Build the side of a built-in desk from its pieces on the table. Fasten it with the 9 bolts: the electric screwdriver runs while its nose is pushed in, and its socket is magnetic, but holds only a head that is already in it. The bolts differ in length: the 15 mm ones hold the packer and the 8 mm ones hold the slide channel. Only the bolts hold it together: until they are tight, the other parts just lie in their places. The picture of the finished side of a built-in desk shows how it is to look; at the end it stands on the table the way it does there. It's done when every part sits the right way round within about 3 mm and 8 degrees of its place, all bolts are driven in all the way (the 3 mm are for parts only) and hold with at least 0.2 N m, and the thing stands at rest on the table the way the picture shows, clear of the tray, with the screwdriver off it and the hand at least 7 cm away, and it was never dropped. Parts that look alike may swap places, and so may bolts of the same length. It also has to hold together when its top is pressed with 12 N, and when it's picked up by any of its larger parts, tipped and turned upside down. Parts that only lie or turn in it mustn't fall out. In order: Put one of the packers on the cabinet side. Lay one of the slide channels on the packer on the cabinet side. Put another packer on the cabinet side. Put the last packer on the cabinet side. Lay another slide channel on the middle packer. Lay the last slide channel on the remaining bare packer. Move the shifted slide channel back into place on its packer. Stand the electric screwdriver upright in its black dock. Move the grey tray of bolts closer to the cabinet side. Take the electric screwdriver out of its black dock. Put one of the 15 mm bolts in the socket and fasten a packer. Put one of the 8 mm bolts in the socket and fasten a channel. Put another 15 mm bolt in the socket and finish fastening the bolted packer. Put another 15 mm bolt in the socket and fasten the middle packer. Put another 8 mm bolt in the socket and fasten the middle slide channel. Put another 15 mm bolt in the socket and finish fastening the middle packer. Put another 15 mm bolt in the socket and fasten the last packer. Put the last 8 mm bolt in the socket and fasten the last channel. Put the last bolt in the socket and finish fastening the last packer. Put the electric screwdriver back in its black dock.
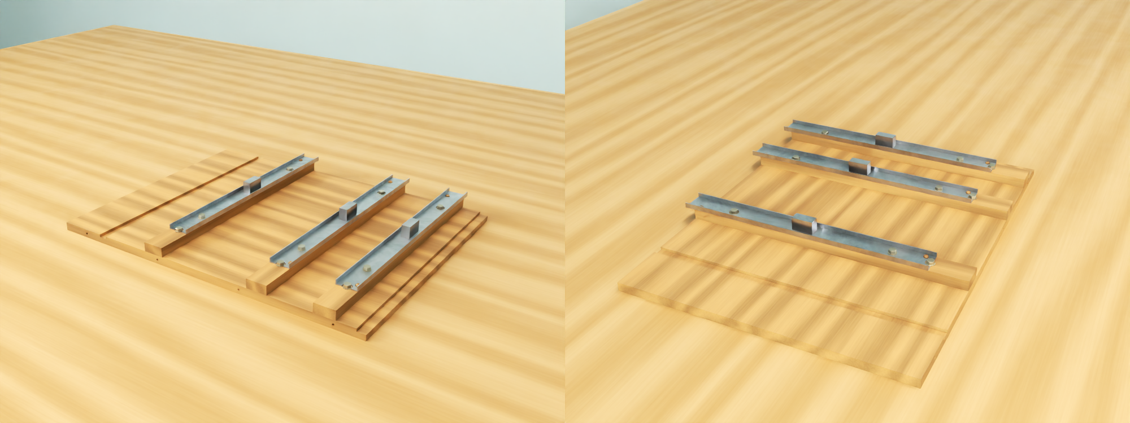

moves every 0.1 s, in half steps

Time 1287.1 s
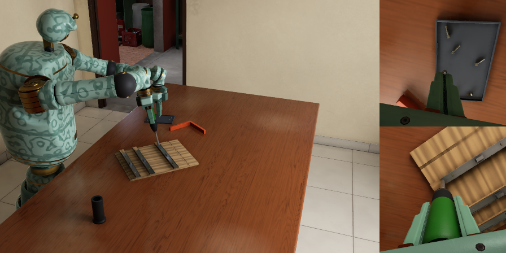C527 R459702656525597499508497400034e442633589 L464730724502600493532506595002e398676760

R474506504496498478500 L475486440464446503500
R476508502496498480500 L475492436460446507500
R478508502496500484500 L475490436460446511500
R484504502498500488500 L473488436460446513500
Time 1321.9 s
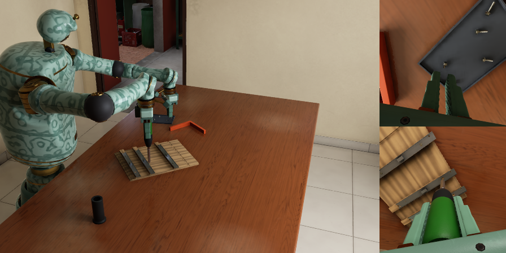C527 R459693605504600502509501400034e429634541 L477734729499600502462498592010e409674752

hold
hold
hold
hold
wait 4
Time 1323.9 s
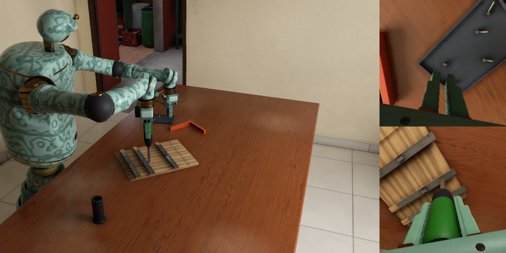C527 R459693605504600502509502400034e429634541 L477734729499600502462498592010e409674752

hold
hold
hold
hold
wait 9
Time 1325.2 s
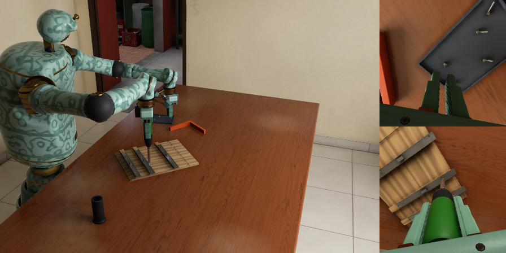C527 R459693605504600502509502400034e429634541 L477734729499600502462498592010e409674752

hold
hold
hold
hold
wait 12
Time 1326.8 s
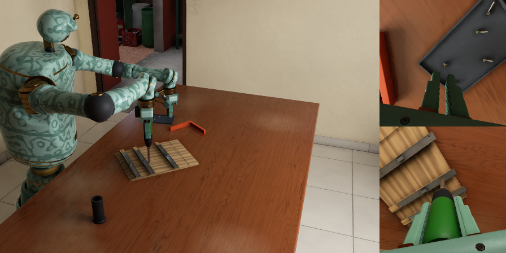C527 R459693605504600502509501400034e429634541 L477734729499600502462498592010e409674752

hold
hold
hold
hold
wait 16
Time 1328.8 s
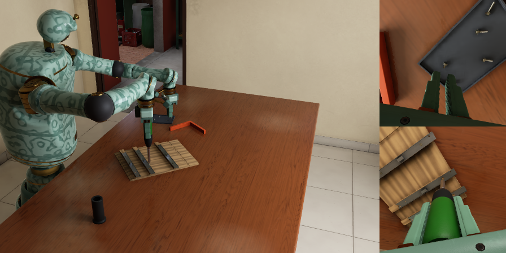C527 R459693605504600502509502400034e429634541 L477734729499600502462498592010e409674752

hold
hold
hold
hold
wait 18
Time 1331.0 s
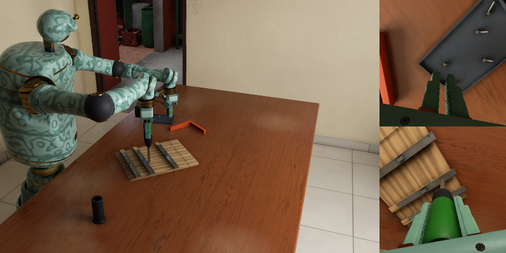C527 R459693605504600502509502400034e429634541 L477734729499600502462498592010e409674752

hold
hold
hold
hold
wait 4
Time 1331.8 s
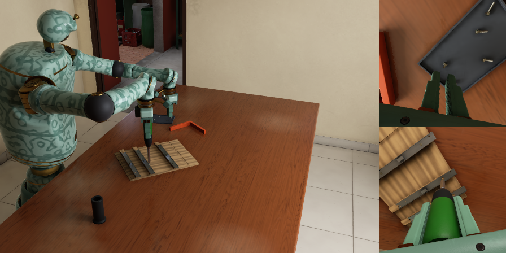C527 R459693605504600502509502400034e429634541 L477734729499600502462498592010e409674752

hold
hold
hold
hold
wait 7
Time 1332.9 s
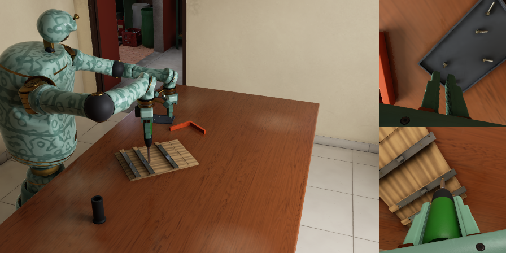C527 R459693605504600502509502400034e429634541 L477734729499600502462498592010e409674752

hold
hold
hold
hold
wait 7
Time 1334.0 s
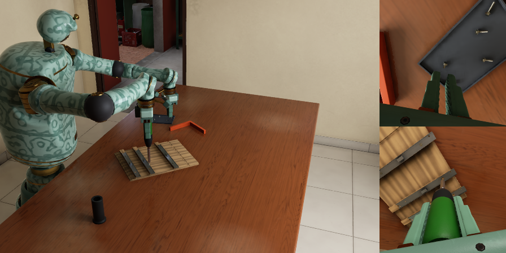C527 R459693605504600502509502400034e429634541 L477734729499600502462498592010e409674752

hold
hold
hold
hold
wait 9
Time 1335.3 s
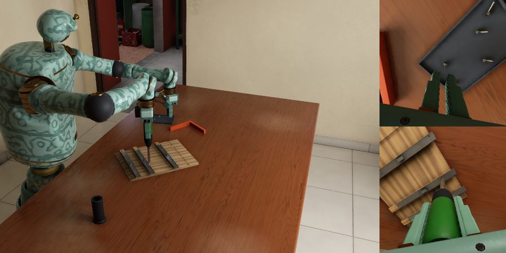C527 R459693605504600502509502400034e429634541 L477734729499600502462498592010e409674752

hold
hold
hold
hold
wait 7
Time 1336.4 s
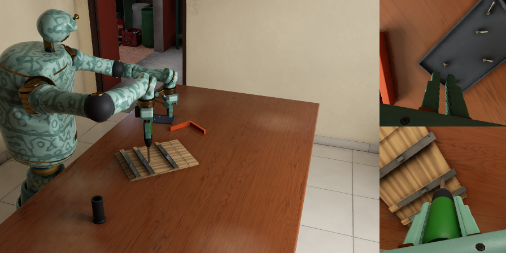C527 R459693605504600502509502400034e429634541 L477734729499600502462498592010e409674752

hold
hold
hold
hold
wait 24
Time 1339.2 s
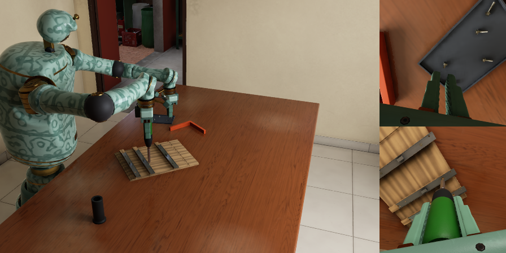C527 R459693605504600502509502400034e429634541 L477734729499600502462498592010e409674752

hold
hold
hold
hold
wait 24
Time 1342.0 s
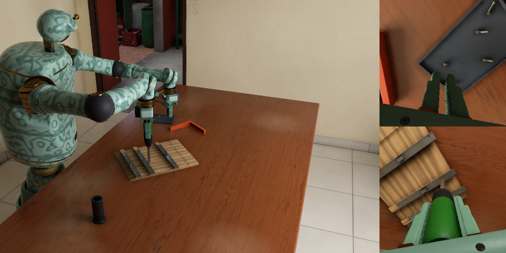C527 R459693605504600502509502400034e429634541 L477734729499600502462498592010e409674752

hold
hold
hold
hold
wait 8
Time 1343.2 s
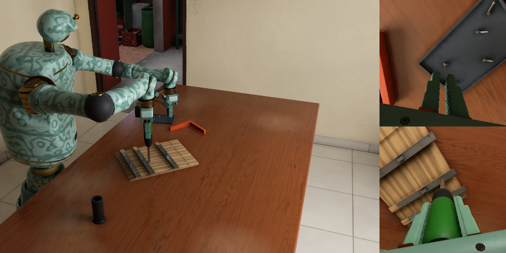C527 R459693605504600502509502400034e429634541 L477734729499600502462498592010e409674752

R498500500 L498502500
R498504500 L496508498
R500506500 L496512498
R500508498 L496512500500502500500
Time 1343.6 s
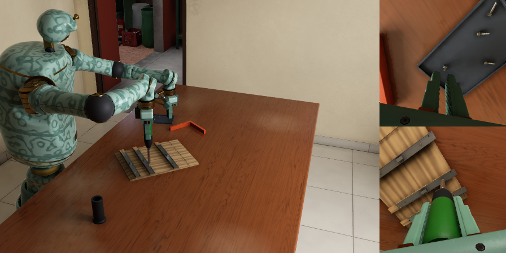C527 R459694605504600502509502400034e429634541 L477736729498600502462498592010e409675752

R498508500 L498512500
R498506500 L498510498
R498504500 L498508498
R498504500 L498508500
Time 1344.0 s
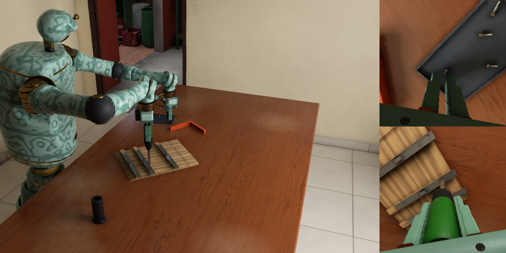C527 R459696605504600502509501400034e430636541 L477738729498600502463498593010e408676751

L498508502
R500500500 L498506502
R500500500 L498504500
R498500500 L498502500
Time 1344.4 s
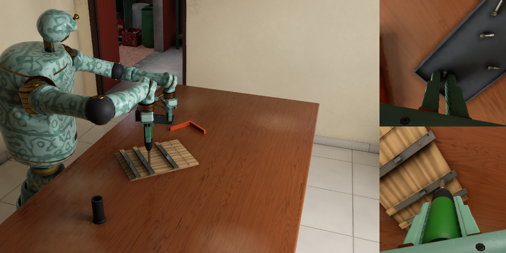C527 R459697605504600502509502400034e430636541 L476740729498600502462498593010e408676751

R500500498 L498502500
R502500498
R502498500
R500500504
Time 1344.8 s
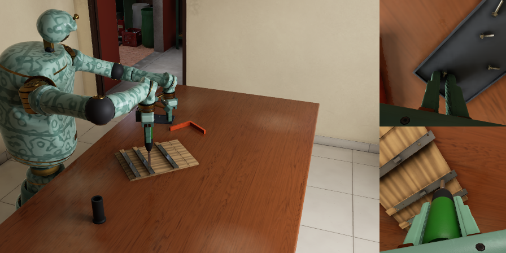C527 R459698605503600502509502400034e430636541 L476740729498600502462498593010e408677751

R496500504
R494500500
R496498496
R498498496
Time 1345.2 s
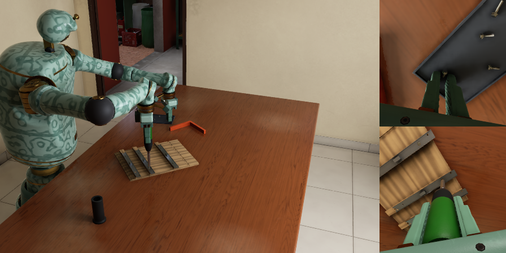C527 R459698605504600502509502400034e430637540 L476740729498600502463498593010e408677751

R502498498
R504498500
R502500500
R498502502
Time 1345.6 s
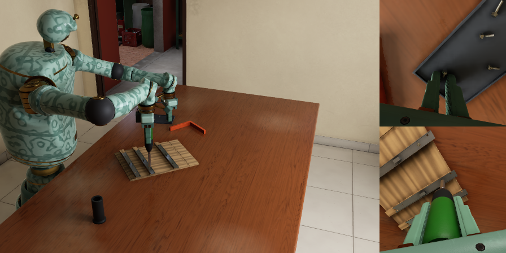C527 R459699605503600502509502400034e430637541 L476740729498600502462498593010e408677751

R498502502
R498502500500500498500
hold
hold
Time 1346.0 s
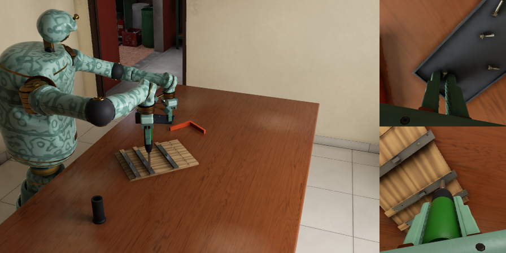C527 R459699605504600502509502400034e430637541 L476740729498600502463498593010e408677751

R500498500
hold
hold
hold
